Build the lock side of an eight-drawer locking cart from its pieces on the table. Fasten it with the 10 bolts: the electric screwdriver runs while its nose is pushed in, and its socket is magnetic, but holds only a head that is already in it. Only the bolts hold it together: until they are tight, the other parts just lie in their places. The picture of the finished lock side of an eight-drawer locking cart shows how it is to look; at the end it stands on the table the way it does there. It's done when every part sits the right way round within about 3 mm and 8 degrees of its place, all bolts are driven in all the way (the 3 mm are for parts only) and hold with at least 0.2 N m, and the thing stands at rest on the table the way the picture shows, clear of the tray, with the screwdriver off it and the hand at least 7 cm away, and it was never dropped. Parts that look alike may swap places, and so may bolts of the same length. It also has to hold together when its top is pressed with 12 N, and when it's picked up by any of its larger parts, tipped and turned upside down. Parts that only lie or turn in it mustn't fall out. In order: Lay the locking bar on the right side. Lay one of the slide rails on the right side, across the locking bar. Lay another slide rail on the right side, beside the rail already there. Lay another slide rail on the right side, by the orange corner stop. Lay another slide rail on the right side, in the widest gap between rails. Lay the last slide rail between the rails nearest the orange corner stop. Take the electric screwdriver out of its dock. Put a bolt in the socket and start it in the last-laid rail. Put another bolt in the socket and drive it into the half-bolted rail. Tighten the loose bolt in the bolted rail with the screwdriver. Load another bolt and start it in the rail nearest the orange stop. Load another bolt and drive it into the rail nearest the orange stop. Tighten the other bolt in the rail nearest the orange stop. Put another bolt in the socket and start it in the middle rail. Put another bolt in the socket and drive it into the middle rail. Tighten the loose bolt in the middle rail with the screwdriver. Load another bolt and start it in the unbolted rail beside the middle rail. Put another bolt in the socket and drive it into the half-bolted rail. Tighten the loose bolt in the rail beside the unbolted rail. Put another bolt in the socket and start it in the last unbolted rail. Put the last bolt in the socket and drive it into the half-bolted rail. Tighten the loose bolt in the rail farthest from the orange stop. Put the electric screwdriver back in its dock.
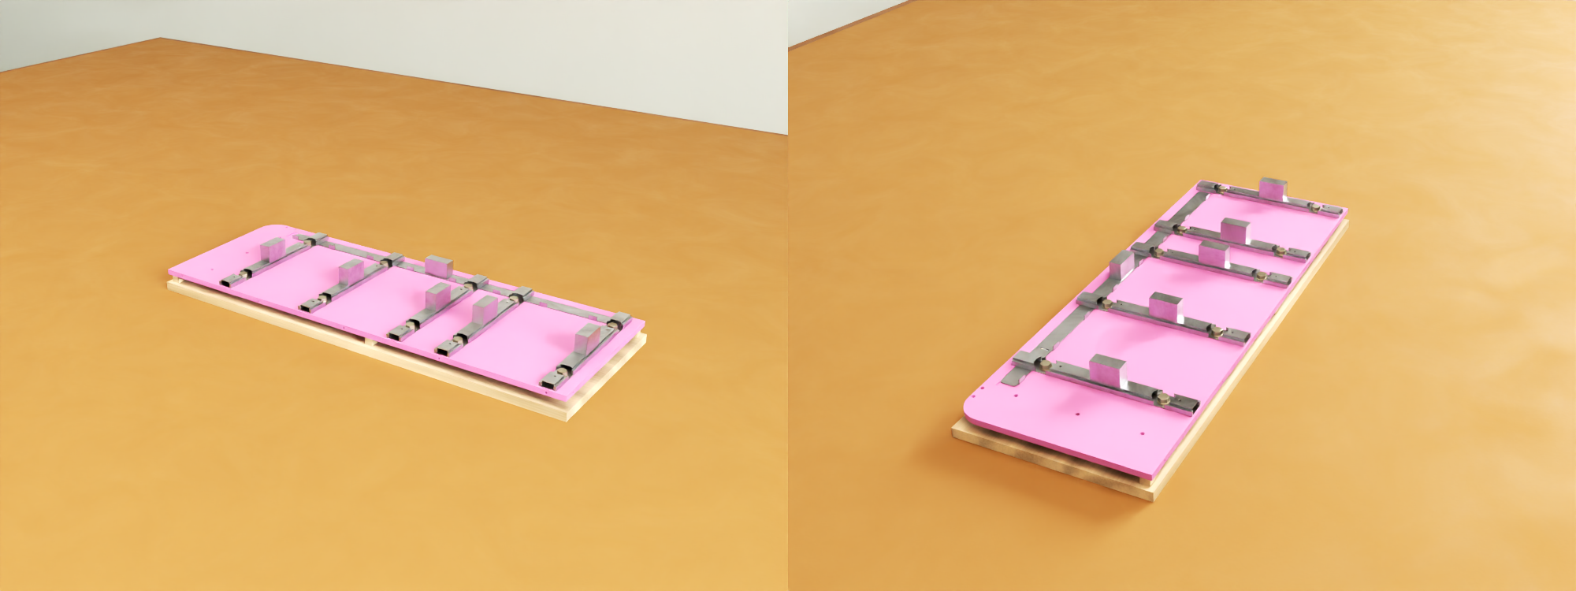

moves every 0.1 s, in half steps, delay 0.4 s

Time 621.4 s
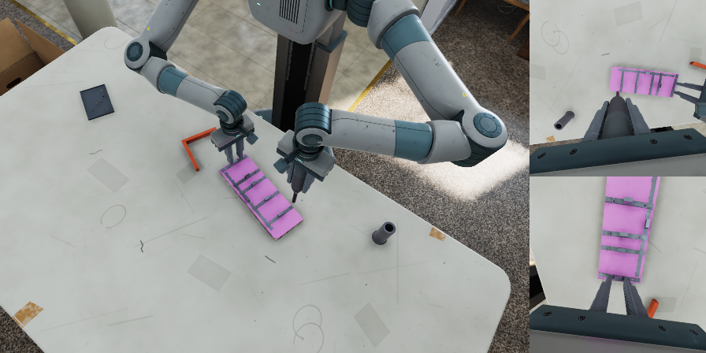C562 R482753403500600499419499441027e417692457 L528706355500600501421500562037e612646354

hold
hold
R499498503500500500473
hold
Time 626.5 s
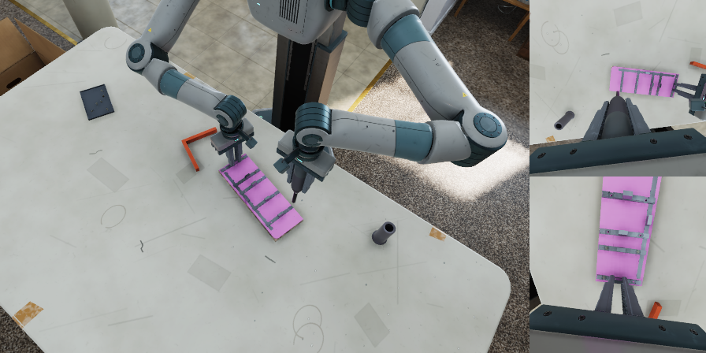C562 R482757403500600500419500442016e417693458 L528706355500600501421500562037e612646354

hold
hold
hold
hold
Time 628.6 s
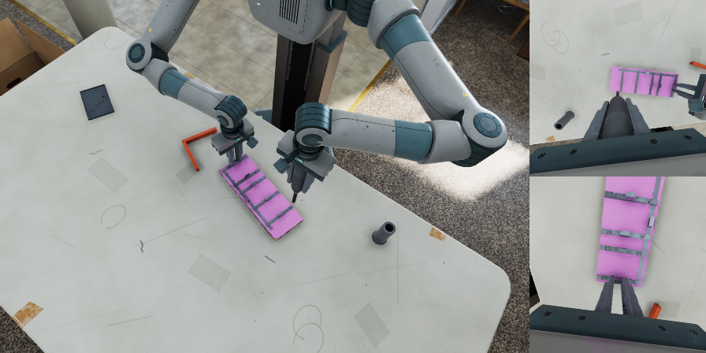C562 R482757403500600500420500440016e417693457 L528706355500600501421500562037e612646354

hold
hold
hold
hold
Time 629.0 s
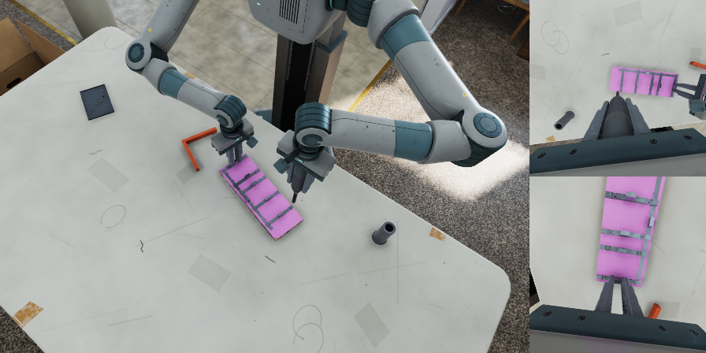C562 R482757403500600499421500439016e417693458 L528706355500600501421499562037e612646354

hold
hold
hold
R498498504
hold
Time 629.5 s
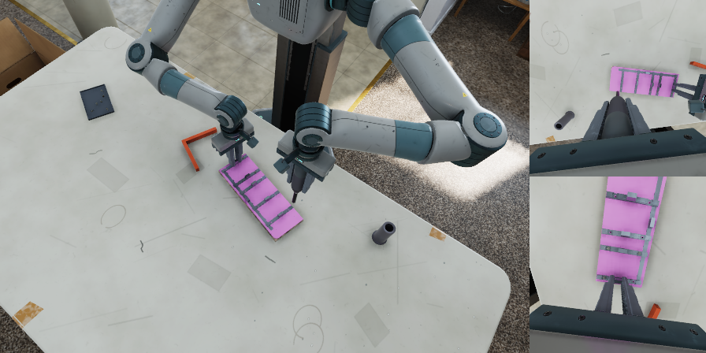C562 R482757402500600500421500439016e417693457 L528705355500600501421500562037e612646354

hold
hold
hold
hold
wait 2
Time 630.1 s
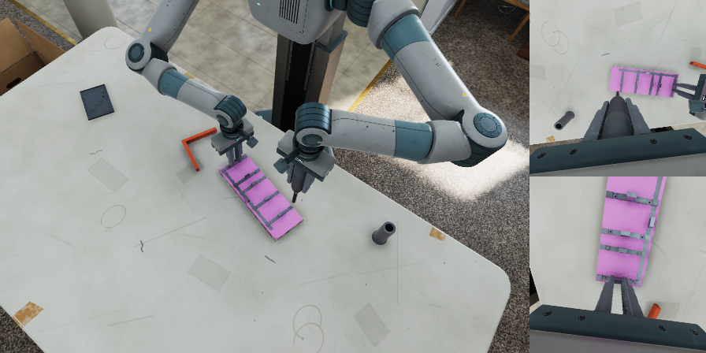C562 R482757402500600500421500439016e417693457 L528706355500600501421499562037e612646354

hold
R502500503
hold
hold
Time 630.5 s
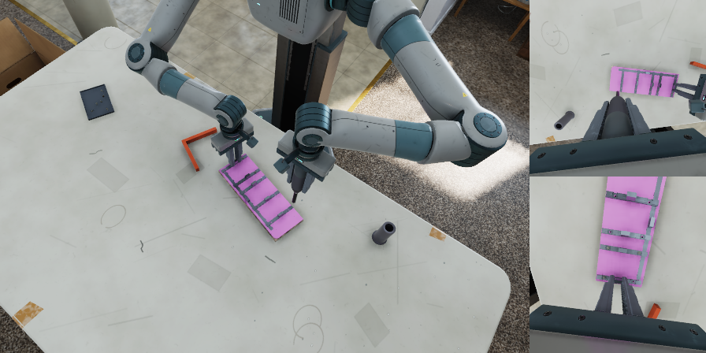C562 R482757403500600500421500439016e417693458 L528706355500600501421500562037e612646354

hold
hold
hold
hold
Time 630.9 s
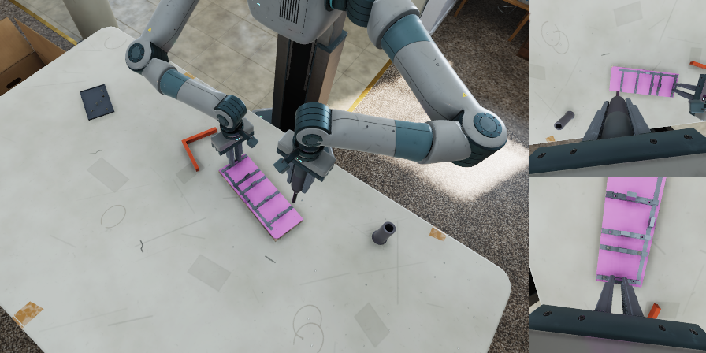C562 R482757403500600500421500439016e417693457 L528705355500600501421500562037e612646354

hold
hold
R499500503
hold
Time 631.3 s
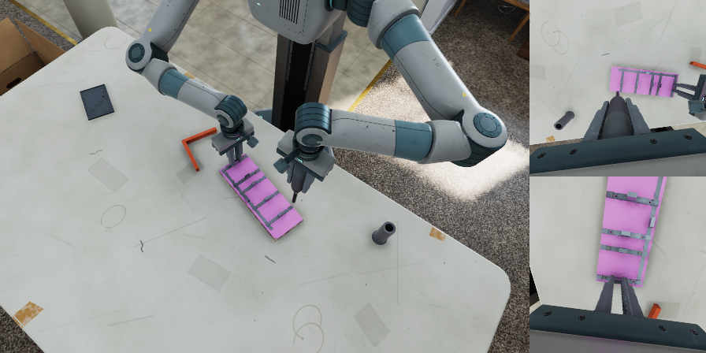C562 R482757403500600500421500439016e417693457 L528706355500600501421500562037e612646354

hold
hold
hold
hold
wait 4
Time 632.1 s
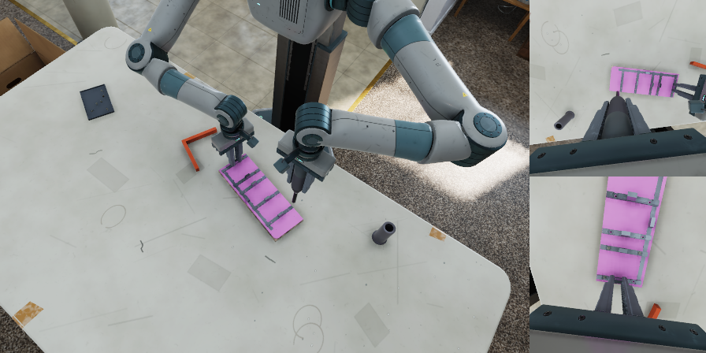C562 R482757403500600500421500439016e417693457 L528706355500600501421500562037e612646354

hold
hold
hold
hold
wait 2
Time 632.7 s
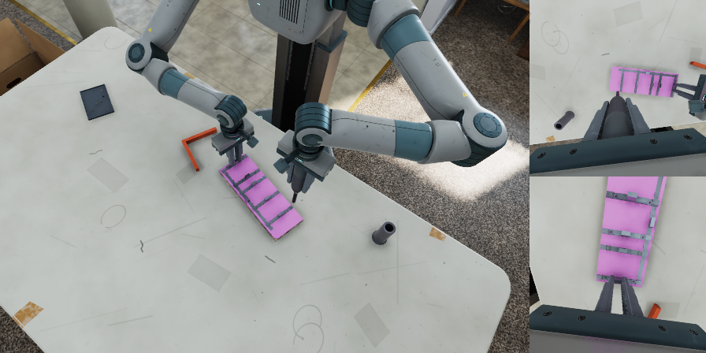C562 R482757403500600500421500439016e417693457 L528705355500600501421500562037e612646354

hold
hold
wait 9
R499500503500500500515
R499500503500500500509
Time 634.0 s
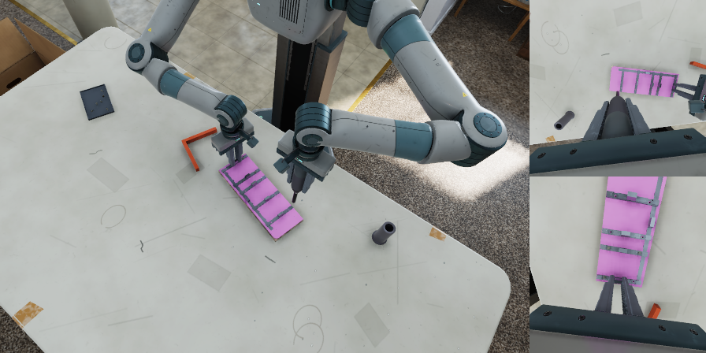C562 R482757403500600500421500439016e417693457 L528705355500600501421500562037e612646354

R498498501
hold
hold
hold
hold
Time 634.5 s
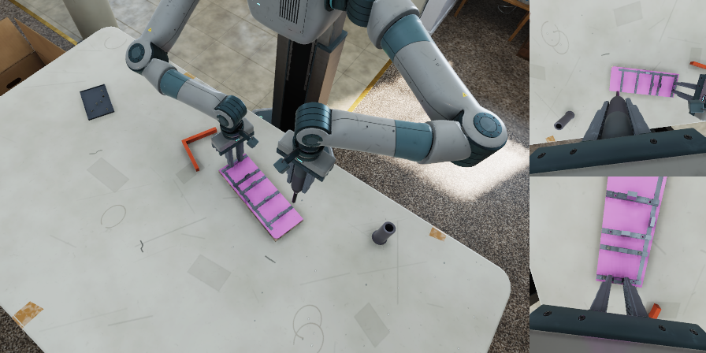C562 R482757403500600500421500439025e417693457 L528706355500600501421500562037e612646354

hold
hold
hold
hold
hold
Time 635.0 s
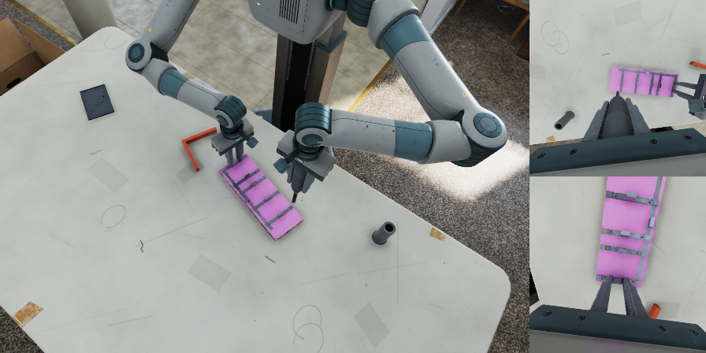C562 R482757402500600500421500439025e417693457 L528706355500600501421500562037e612646354

hold
hold
hold
hold
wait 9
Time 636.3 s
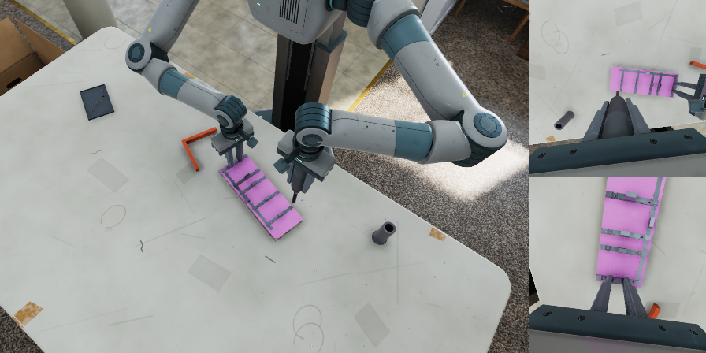C562 R482757402500600500421500439025e417693457 L528706355500600501421500562037e612646354

hold
hold
hold
hold
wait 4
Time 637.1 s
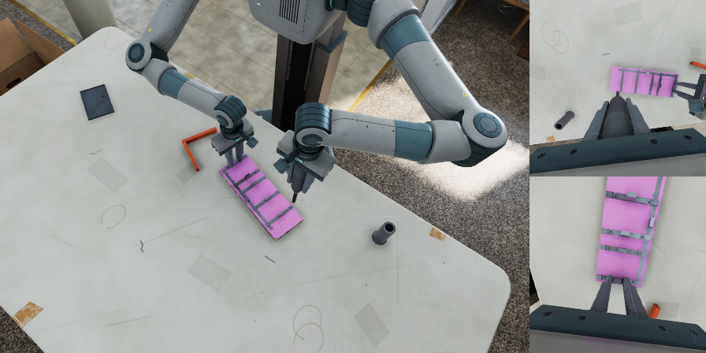C562 R482757402500600500421500439025e417693457 L528706355500600501421500562037e612646354

hold
hold
hold
hold
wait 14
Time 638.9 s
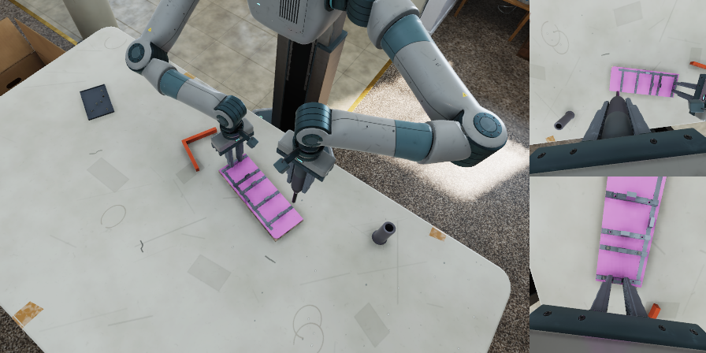C562 R482757402500600500421500439025e417693457 L528706355500600501421500562037e612646354

hold
hold
hold
hold
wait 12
